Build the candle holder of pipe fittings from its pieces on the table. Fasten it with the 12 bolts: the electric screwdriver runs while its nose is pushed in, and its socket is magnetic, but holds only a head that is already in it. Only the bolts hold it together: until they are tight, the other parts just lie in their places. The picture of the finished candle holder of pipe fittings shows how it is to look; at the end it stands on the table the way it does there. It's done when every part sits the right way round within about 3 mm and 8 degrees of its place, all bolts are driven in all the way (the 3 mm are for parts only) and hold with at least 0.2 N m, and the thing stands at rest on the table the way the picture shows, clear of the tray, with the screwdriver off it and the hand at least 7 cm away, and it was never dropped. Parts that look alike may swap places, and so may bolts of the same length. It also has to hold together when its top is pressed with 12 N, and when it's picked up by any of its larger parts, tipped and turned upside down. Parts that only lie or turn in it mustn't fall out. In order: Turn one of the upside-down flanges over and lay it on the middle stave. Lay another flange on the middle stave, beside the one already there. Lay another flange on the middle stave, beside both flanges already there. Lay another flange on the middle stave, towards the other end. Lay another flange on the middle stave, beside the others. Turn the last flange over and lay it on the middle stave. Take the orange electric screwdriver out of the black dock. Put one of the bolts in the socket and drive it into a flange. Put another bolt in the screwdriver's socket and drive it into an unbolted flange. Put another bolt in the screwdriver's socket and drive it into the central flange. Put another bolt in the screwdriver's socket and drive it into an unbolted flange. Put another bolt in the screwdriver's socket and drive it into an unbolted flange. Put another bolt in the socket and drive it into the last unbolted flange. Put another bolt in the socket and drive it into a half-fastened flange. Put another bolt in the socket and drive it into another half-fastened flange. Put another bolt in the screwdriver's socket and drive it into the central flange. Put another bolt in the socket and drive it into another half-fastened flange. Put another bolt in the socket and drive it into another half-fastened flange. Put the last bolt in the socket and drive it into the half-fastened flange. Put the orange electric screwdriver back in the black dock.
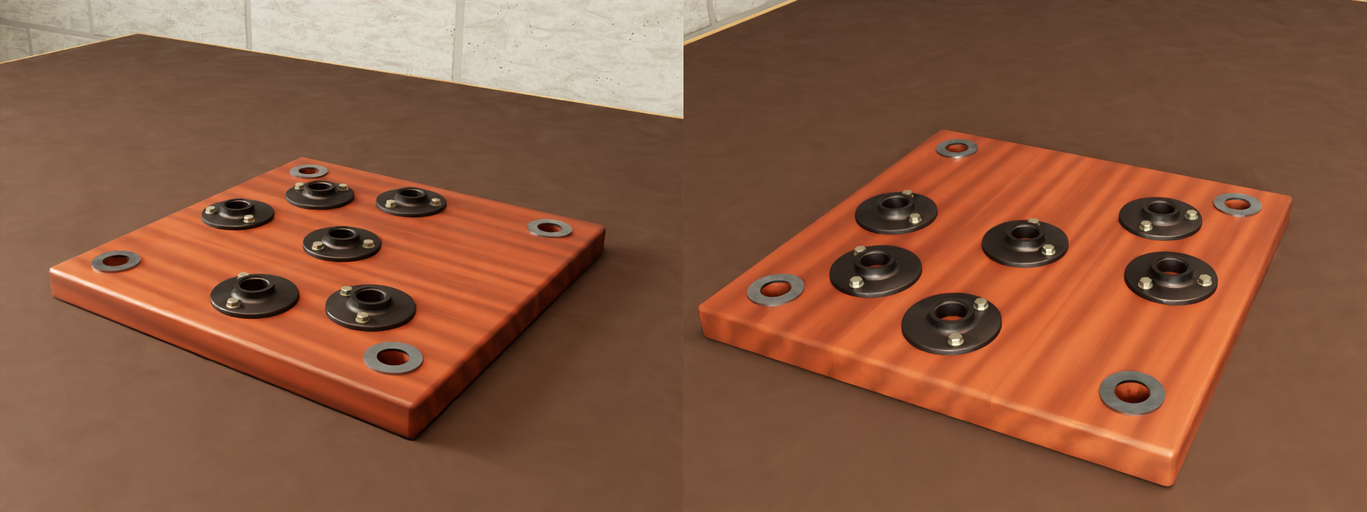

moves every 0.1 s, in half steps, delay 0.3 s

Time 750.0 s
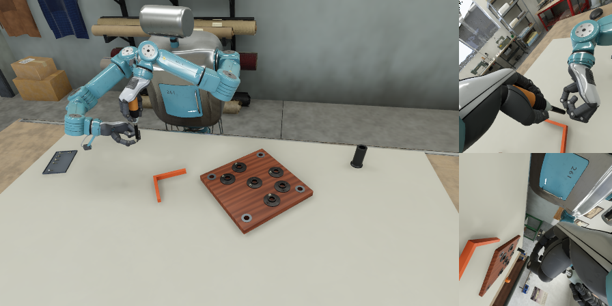C539 R408660459580537453551499586000t519540606i519554608m507545564e334648524 L413632458494600497546505589021t516478625i525440626m507443625e492617485

L500500500
hold
hold
hold
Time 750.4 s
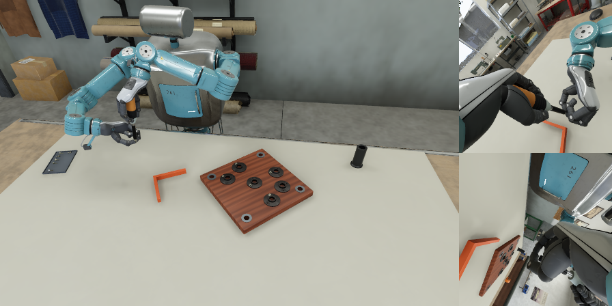C539 R408660459580537453551499586000t519540606i519554608m507545564e334648524 L411632458494600497546505589021t516478625i525440626m507443625e491616485

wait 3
Lm499504499
hold
L500500500
L499502502i498508497
L499502502
L500502500
Lm500503498
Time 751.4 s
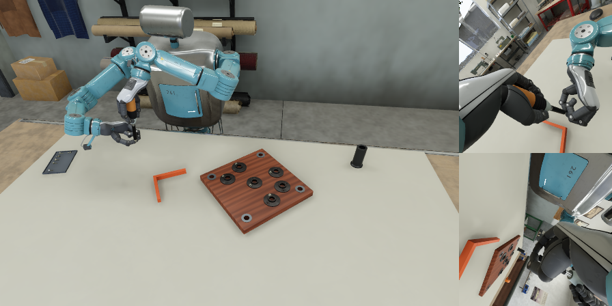C539 R408660459580537453551499586000t519540606i519554608m507545564e334648524 L411632458494600497546505589021t516478625i525440626m506443626e491616485

L499500502
hold
L500498500
hold
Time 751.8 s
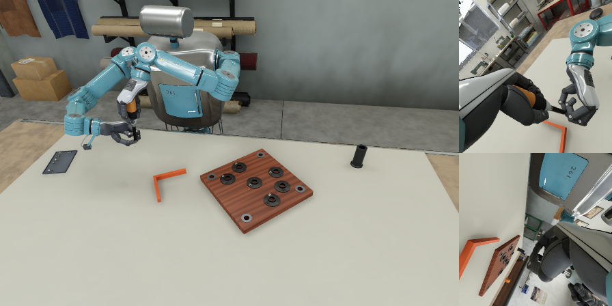C539 R408660459580537453551499586000t519540606i519554608m507545564e334648524 L411633458494600497546505589021t516478625i525440626m506444626e491617485

L501500498
hold
L502500501
hold
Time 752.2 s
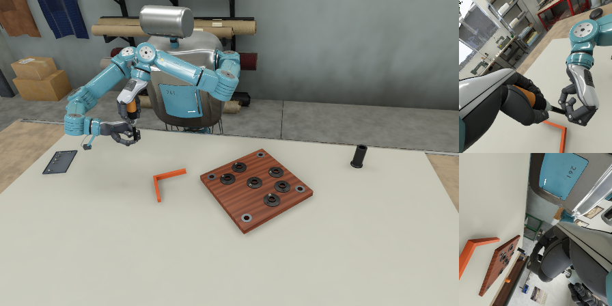C539 R408660459580537453551499586000t519540606i519554608m507545564e334648524 L411633458494600497546505589021t516478625i525440626m506443625e491617485

L499500502
hold
L500498500
L500494500
L502488501
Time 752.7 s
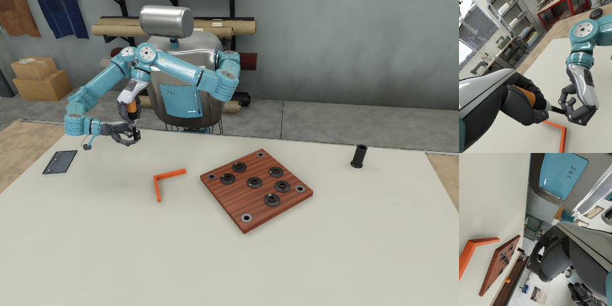C539 R408660459580537453551499586000t519540606i519554608m507545564e334648524 L411633458494600497546505589021t516478625i525440626m506443625e491617485

L504482499
L511478499
L515480500e514484502
Rt499502499i500498499 L516488503
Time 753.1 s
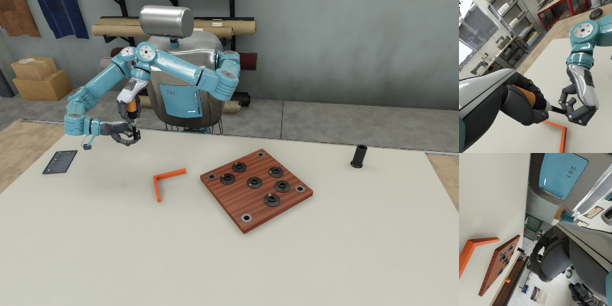C539 R408660459580537453551499586000t519540606i519554608m507545564e334648524 L411632458494600497546505589021t516478625i525440626m506443625e491617485

L514494502
L496500499
hold
hold
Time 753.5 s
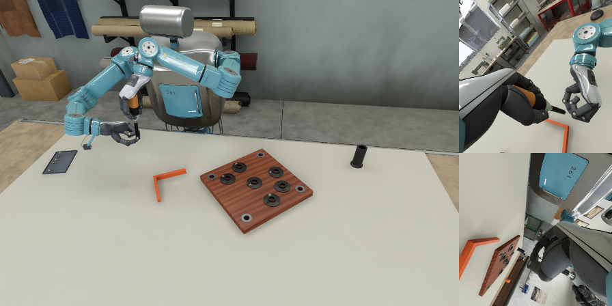C539 R408660459580537453551499586000t519542606i519553607m507545564e334648524 L414629458494600497546505589021t516478625i525440626m506443625e493614486

hold
hold
hold
hold
hold
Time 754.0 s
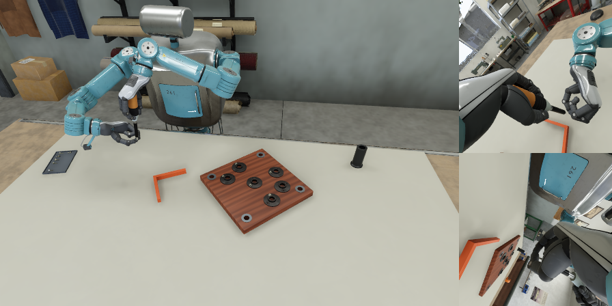C539 R408660459580537453551499586000t518542606i519553607m507545564e334648524 L413629458494600497546505589021t516478625i525440626m506443625e493614486

hold
hold
hold
hold
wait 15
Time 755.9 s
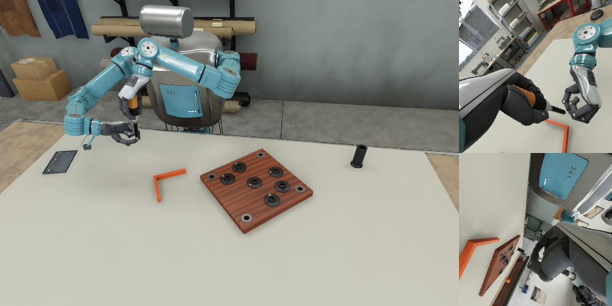C539 R408660459580537453551499586000t518542606i519553607m507545564e334648524 L413629458494600497546505589021t516478625i525440626m506443625e493614486

hold
hold
hold
hold
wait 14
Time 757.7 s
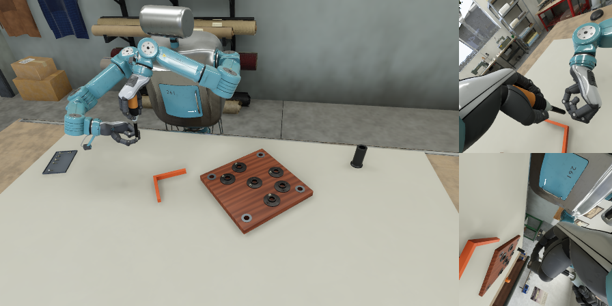C539 R408660459580537453551499586000t518542606i519553607m507545564e334648524 L413629458494600497546505589021t516478625i525440626m506443626e493614486

hold
hold
Lm500503499
hold
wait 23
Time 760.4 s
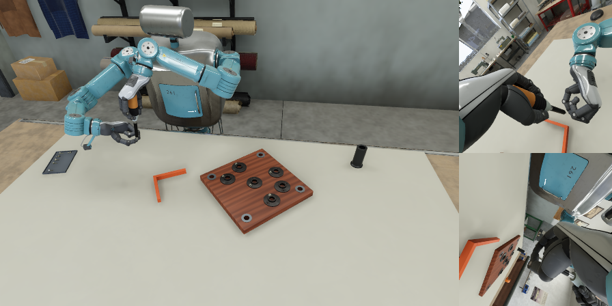C539 R408660459580537453551499586000t518542606i519553607m507545564e334648524 L413629458494600497546505589021t516478625i525440626m506443626e493614486

hold
Li498508498
hold
hold
Lm500504498
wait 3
Lt501488497
hold
